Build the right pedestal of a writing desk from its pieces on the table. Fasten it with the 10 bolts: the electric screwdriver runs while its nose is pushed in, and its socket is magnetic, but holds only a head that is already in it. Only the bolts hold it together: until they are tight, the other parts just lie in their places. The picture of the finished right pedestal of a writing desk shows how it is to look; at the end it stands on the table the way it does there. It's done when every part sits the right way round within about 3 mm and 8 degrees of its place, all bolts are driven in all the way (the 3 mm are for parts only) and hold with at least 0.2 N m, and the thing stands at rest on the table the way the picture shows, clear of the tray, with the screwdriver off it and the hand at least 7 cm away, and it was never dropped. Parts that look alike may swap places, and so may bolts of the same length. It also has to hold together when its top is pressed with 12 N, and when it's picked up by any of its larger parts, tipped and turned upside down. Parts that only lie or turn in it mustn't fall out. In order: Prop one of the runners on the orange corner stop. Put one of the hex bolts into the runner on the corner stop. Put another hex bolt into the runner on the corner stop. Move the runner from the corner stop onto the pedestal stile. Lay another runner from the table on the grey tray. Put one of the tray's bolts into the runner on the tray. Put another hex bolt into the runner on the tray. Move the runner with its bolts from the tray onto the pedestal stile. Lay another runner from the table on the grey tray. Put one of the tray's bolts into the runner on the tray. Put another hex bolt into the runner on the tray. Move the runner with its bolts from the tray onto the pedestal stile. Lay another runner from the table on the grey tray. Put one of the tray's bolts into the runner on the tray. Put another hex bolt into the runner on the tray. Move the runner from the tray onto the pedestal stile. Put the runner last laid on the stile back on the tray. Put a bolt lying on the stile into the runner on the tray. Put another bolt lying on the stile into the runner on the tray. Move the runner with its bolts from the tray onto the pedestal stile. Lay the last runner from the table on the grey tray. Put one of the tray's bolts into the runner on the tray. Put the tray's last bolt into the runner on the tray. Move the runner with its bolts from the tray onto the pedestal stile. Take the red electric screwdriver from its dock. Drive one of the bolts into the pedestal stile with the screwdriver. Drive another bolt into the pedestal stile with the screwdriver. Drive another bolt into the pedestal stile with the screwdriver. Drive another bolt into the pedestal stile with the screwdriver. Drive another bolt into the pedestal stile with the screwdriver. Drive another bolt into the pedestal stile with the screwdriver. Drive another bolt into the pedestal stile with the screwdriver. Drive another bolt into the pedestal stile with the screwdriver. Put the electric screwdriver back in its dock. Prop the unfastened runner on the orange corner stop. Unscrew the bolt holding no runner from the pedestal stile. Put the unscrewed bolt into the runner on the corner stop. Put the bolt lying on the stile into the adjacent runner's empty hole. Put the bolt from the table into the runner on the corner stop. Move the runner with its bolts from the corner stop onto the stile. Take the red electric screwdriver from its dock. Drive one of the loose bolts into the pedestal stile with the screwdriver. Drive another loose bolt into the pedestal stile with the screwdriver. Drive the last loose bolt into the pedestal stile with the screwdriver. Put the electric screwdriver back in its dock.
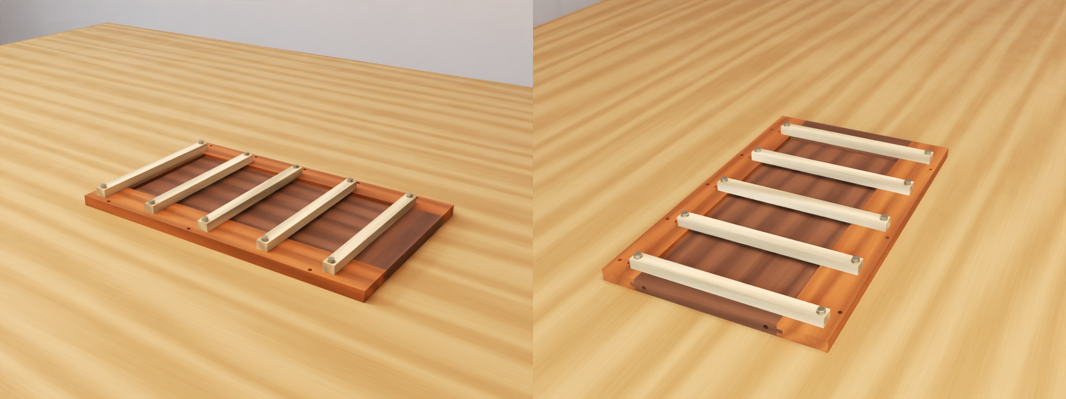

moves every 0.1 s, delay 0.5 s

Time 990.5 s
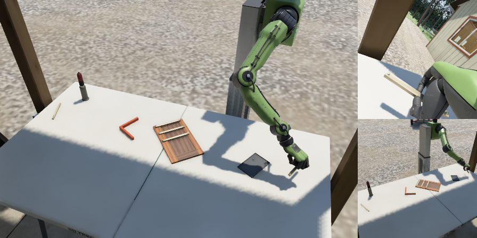C540 R645776486511598482566479428001t518534606i519556608m507545564r490542558e578687547

R499500500500500500500 B498500499
R499500500 B497500499
B496500499
B495500499
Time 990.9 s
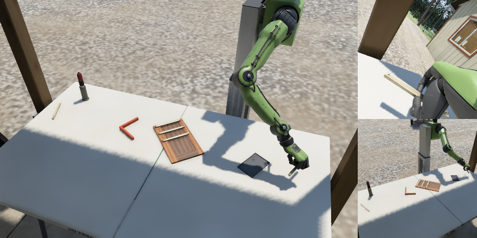C540 R644777486510598482566480428001t518534606i519556608m507545564r490542558e578687547

B495500499
B495500499
B494500499
R500500500 B493500498
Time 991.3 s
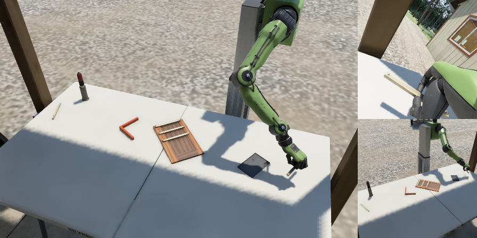C540 R642777487510598482566480427001t518534606i519556608m507545564r490542558e577687548

B492500498
B492500498
B491500499
B490500498
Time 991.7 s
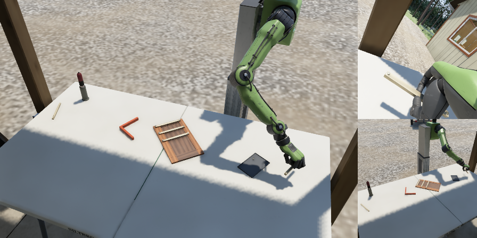C540 R640777488510598482566480427001t518534606i519556608m507545564r490542558e574687549

B490500498
R499499500 B490500498
B489500498
B488500498
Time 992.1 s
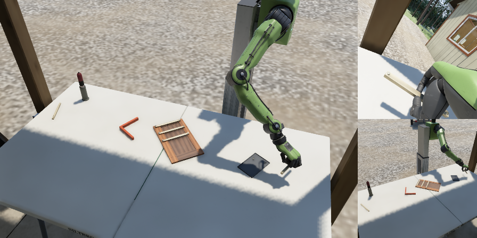C540 R635777489510598482565480427001t518534606i519556608m507545564r490542558e571687551

B488500498
R499500501 B487500497
B487500497
B486500497
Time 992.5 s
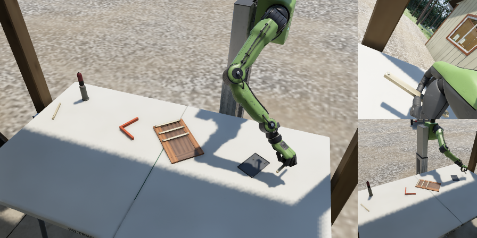C540 R630777491510598482565480426001t518534606i519556608m507545564r490542558e566687553

B486500497
B486500497
B485500497
B485500497
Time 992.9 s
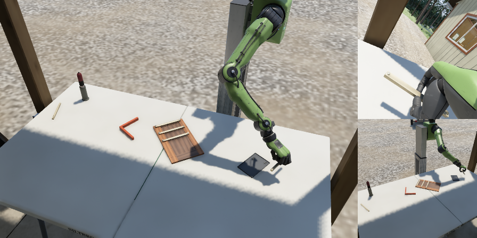C540 R625777494510598482564480426001t518534606i519556608m507545564r490542558e562687555

B485500497
B484500497
B483500497
B483500497
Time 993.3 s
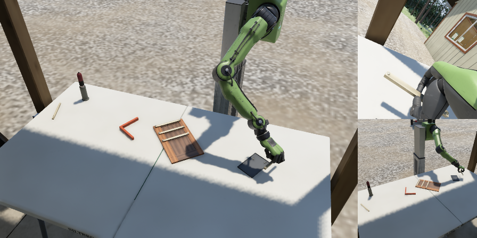C540 R617777497510598482564480425001t518534606i519556608m507545564r490542558e554687560

R499500500500501500500 B484500497
B484500497
B483500497
B482500496
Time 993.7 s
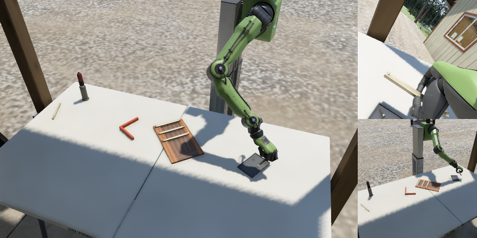C540 R610777500509598482563480425001t518534606i519556608m507545564r490542558e547687564

B482500496
B483500496
B483500497
B483500497
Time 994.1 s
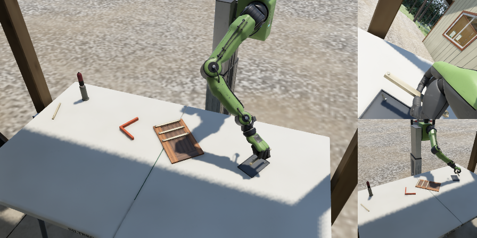C540 R602777504509598482562481424001t518534606i519556608m507545564r490542558e540687568

B482500497
B482500496
B482500496
B483500497
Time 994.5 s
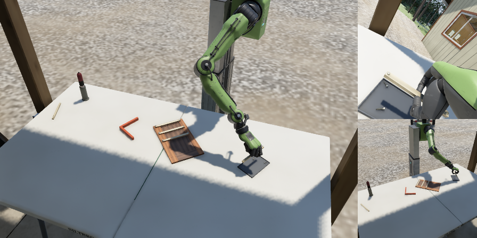C540 R593777507509598482561480423001t518534606i519556608m507545564r490542558e532687572

B483500497
B483500497
B483500496
B483500497
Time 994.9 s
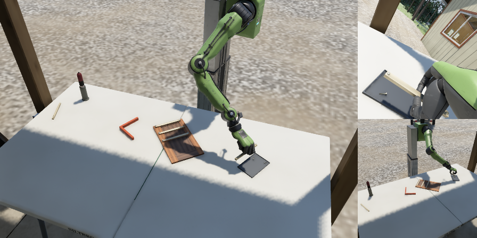C540 R585777511509598482560480422001t518534606i519556608m507545564r490542558e524687577

B483500497
B484500497
B484500496
B484500497
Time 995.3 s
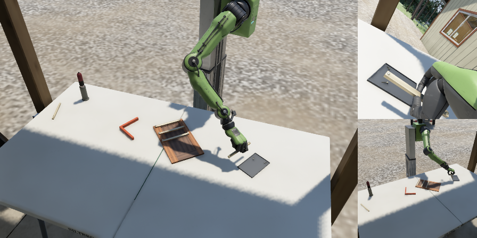C540 R578777515509598482559480422001t518534606i519556608m507545564r490542558e519687580

B484500497
B485500497
B485500497
B486500497
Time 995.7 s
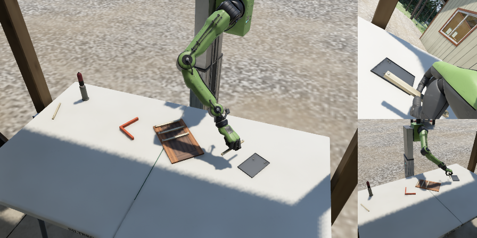C540 R569777519508598482558480421001t518534606i519556608m507545564r490542558e510687586

R501499500 B486500497
B486500497
B487500498
B488500498
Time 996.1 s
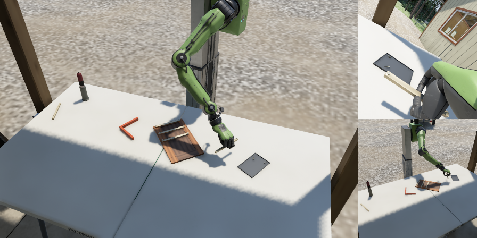C540 R562777523508598482558480421001t518534606i519556608m507545564r490542558e503687590

Rt501504499 B488500498
B488500498
B489500498
R500500501 B489500498
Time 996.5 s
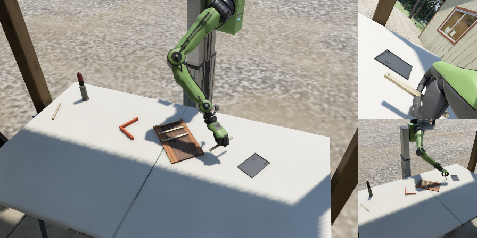C540 R556777526508598482557480420001t518534606i519556608m507545564r490542558e498687594

B490500498
B490500498
B491500498
B492500498
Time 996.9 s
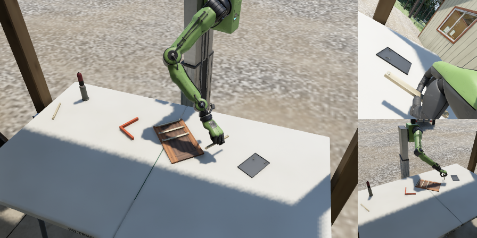C540 R551777529508598482557480420001t518535606i519556608m507545564r490542558e493687597

R501500500 B493500498
B493500499
R501499500500499500500 B493500499
B494500499
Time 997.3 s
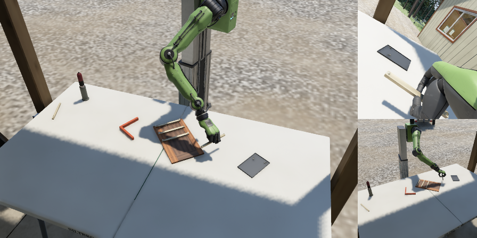C540 R547777531508598482556480420001t518535606i519556608m507545564r490542558e490687599

B495500499
B496500499
R501500500 B497500500
B497500500
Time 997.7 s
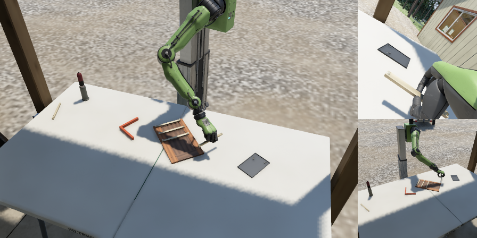C540 R543777533508598481556480420001t518535606i519556608m507545564r490542558e486687602

R501500500
B498500500
hold
hold
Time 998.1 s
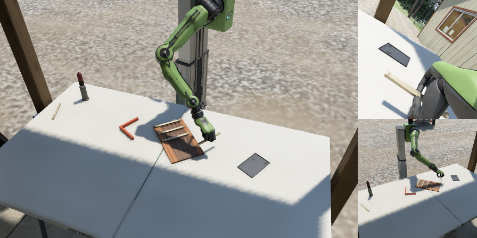C540 R541777534508598481556480420001t518535606i519556608m507545564r490542558e484687603

hold
hold
hold
hold
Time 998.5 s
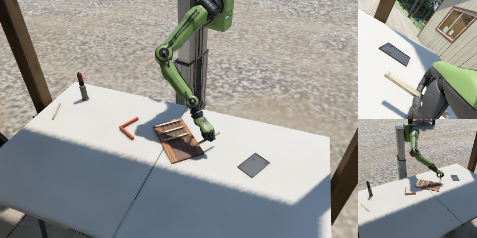C540 R541777535508598481556480420001t518535606i519556608m507545564r490542558e483687604

hold
hold
hold
Rt500504498
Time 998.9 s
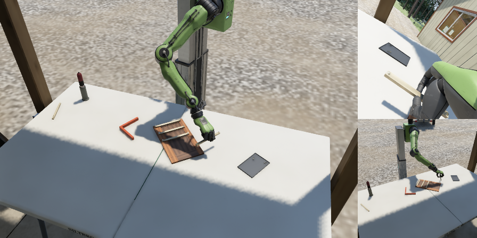C540 R541777535508598481556480420001t518535606i519556608m507545564r490542558e483687604

hold
hold
hold
R499500500
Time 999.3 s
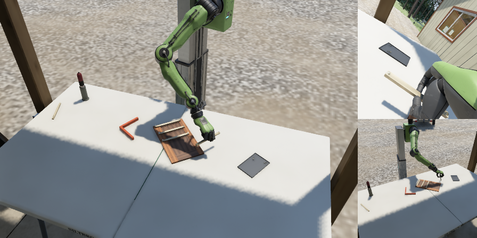C540 R541777535508598481556480420001t518535606i519556608m507545564r490542558e483687604

R496502501
R491503501501501501500
R488505502502502501500
R485506502502502501500
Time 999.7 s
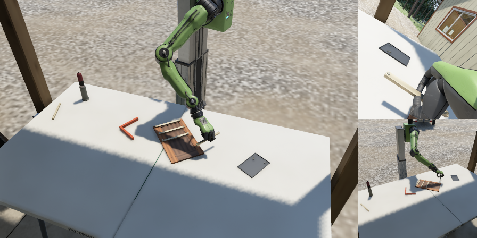C540 R541777535508598481556480420001t518535606i519556608m507545564r490542558e483687604

R482507503502502501500
R479508504503503501500
R476510504503504502500
R475510505503504502500
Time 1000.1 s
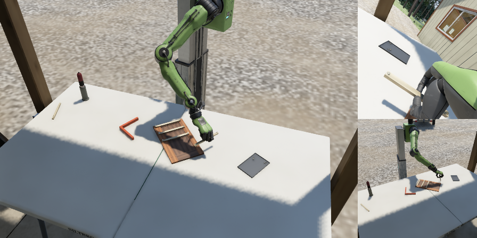C540 R538778535507598482556481419001t518535606i519556608m507545564r490542558e483686604

R474510506503505501500
R474510505503505501500
R474510504503505501500
R474509504502506501500
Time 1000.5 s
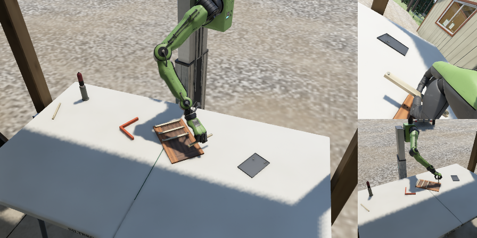C540 R528782537504599486552486416001t518535606i519556608m507545564r490542558e481686605

R476509504502506501500
R479508504502505501500
R483507504502505500500
R486506503501504500500
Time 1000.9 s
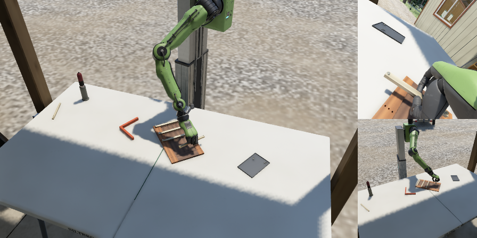C540 R516786539502600491546491412001t518535606i519556608m507545564r490542558e480686607

R489504502501503501500
R492502501500502501500
hold
R499500500500501500500
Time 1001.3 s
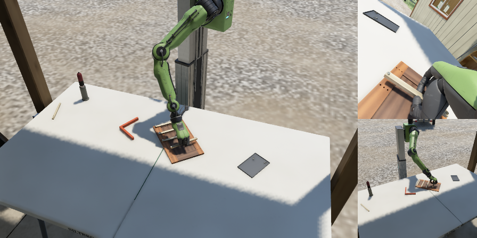C540 R507790541501600494538494408001t518535606i519556608m507545564r490542558e479687609

hold
R500500500500500500500
hold
hold
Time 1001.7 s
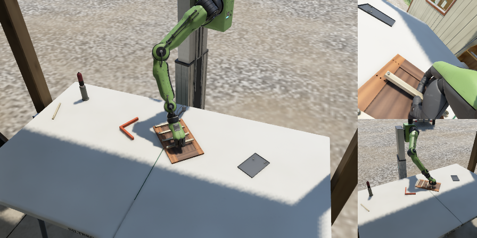C540 R503791541500600494535495407001t518535606i519556608m507545564r490542558e479687610

hold
hold
hold
hold
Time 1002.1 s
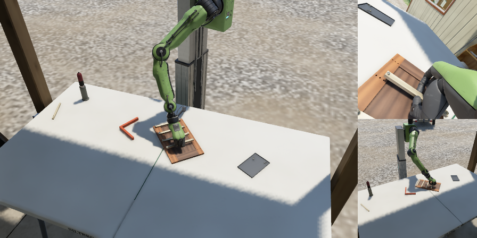C540 R503791541500600494535495406001t518535606i519556608m507545564r490542558e479688610

hold
hold
hold
hold
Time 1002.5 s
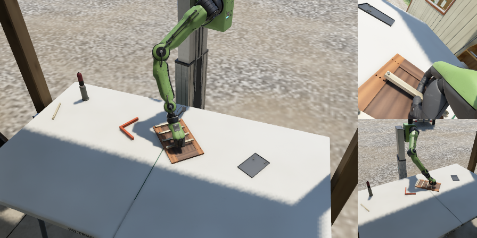C540 R503791541500600494535495406001t518535606i519556608m507545564r490542558e479688610

hold
hold
hold
hold
